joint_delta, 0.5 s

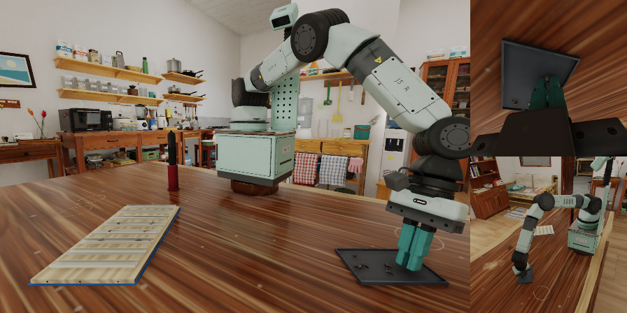R joints -55 71 21 75 -51 49 -50, 277 472 26, 24 -13 -96, 48 88 0, 6. Camera 739 405 270, -82 -55 -16, -56 83 1

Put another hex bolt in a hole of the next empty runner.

R499505498499497495500499
